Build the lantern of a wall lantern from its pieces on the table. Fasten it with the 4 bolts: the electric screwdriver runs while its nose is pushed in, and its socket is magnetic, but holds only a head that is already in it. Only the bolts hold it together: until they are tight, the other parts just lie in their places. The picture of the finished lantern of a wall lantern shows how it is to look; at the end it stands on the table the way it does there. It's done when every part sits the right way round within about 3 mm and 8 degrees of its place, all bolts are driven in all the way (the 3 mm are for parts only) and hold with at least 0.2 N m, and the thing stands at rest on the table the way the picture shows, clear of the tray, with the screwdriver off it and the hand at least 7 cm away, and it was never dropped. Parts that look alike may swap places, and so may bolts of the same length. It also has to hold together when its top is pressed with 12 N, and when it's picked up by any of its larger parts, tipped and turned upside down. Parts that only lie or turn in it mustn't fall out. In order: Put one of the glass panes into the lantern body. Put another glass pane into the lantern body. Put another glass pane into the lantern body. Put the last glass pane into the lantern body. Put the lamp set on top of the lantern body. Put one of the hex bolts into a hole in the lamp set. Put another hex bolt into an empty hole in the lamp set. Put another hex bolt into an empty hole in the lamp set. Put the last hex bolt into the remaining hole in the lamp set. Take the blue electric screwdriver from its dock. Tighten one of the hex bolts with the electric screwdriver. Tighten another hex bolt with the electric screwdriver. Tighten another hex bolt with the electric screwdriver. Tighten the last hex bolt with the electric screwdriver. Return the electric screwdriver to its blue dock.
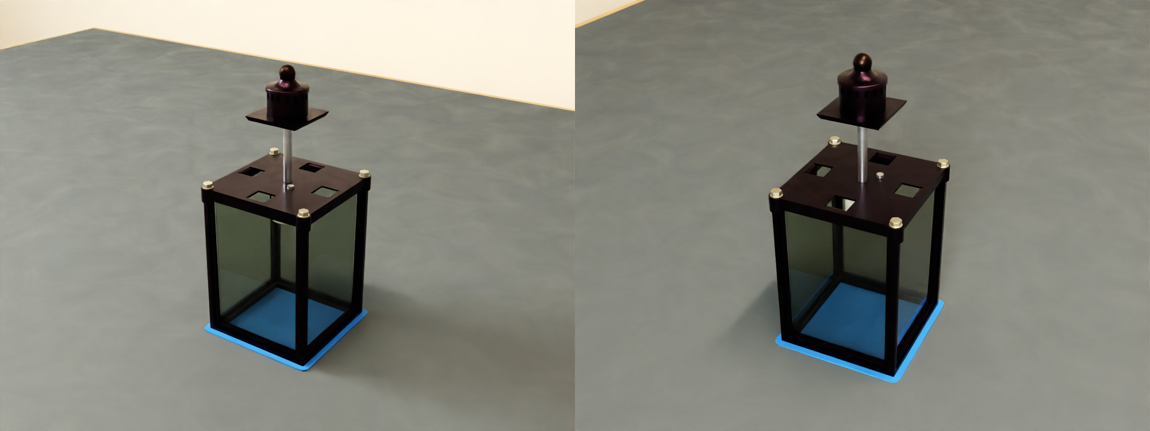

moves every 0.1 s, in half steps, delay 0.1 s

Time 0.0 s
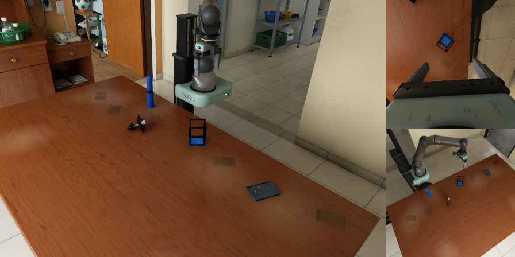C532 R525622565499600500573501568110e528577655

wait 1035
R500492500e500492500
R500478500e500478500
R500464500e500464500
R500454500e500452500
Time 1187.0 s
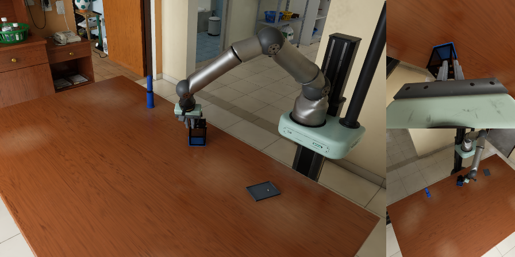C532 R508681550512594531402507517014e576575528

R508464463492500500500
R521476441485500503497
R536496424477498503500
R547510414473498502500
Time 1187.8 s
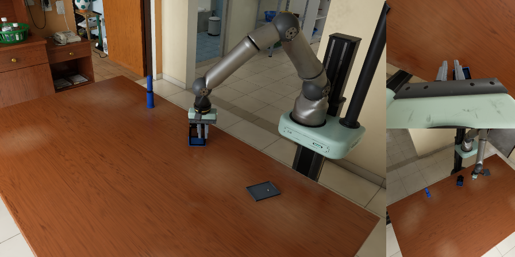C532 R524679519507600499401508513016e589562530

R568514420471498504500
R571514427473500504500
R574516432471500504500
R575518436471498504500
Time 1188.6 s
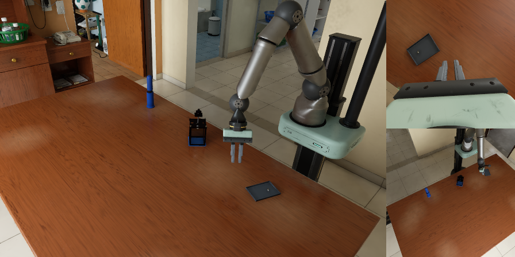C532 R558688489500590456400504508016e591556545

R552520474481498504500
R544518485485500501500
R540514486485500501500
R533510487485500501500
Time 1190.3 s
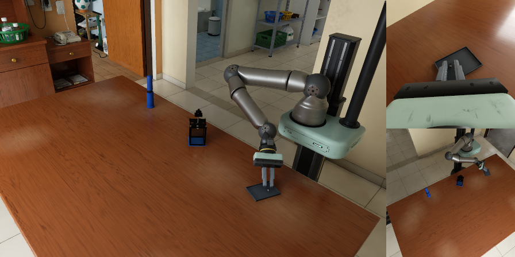C532 R585704478494557418400500507016e560641606

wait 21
R500502498
R503506496
R503508496
R501508496
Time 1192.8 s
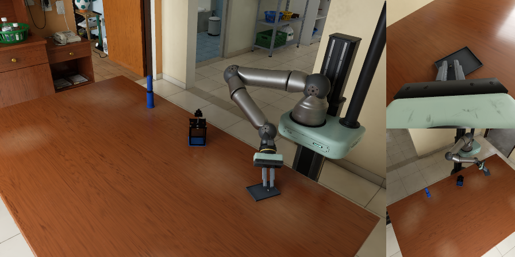C532 R585705478494557418400500507016e560642605

R501508496
R501508496
R501510496
R499510496
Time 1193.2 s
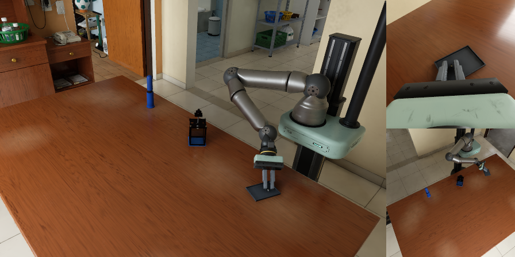C532 R585707476494556418400500507016e560644604

R500500500
hold
hold
hold
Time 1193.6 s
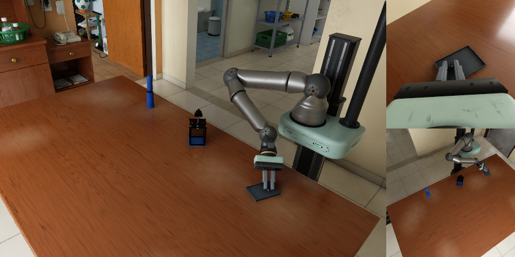C532 R585707476494557418400500507016e560644604

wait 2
R500502502500500500484
hold
R498502502
hold
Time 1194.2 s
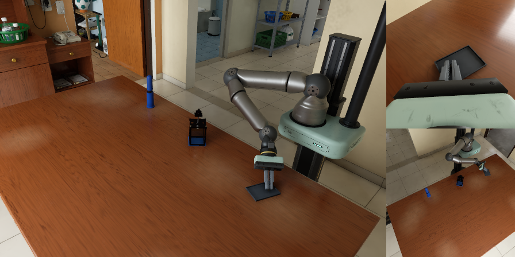C532 R585707477494556418400500507006e560644604

hold
hold
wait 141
R498492500506502499500
R498476498517502497500
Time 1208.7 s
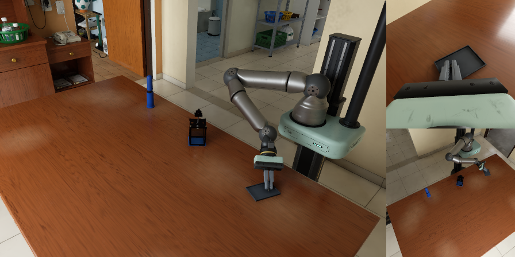C532 R585706477494558419400500508006e559642603

R498458498520496500500
R496446501520492504500
R491432506516486512500
R483418511515480517500
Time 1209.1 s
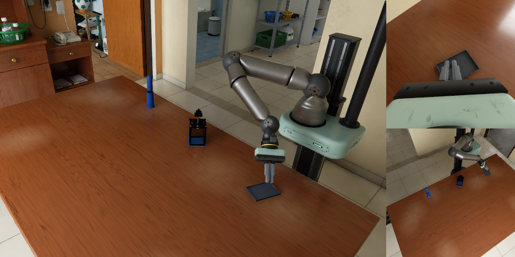C532 R584695477496569428400495502006e557611592

R479408514512476521500e568312477
R477408514510474520500e589330484
R477418514510474520500e601348476
R478432510508478518500
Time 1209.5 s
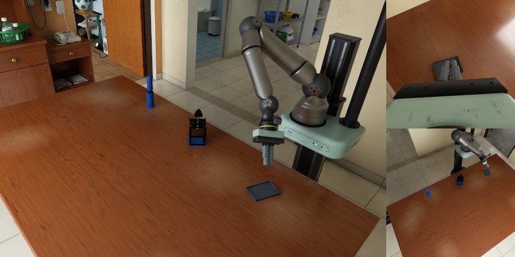C532 R578673480497575434405479479006e576572587

R478440508507480516500
R474440509507478516500e635386420
R471434510507476518500
R469432512508476518500
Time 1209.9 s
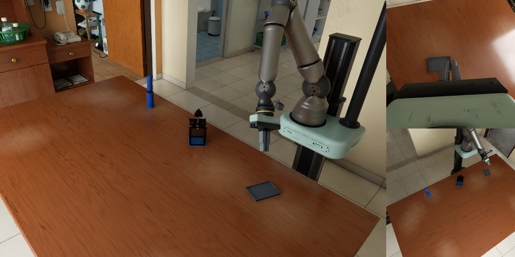C532 R572658482498578438413468462006e604547571

R464432517508474518500
R461434518508470518500
R459438522510470519500
R457444522508470518500
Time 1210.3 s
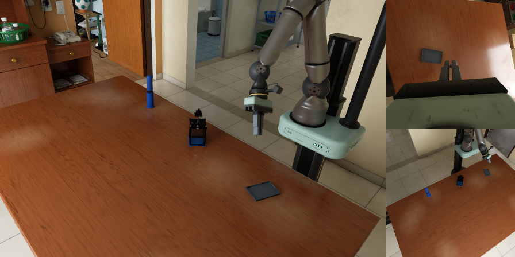C532 R565645486500582443427461444006e621541563

R455448521508470520500
R452452525507470518500
R456454525507470518500
R455458529507468518500
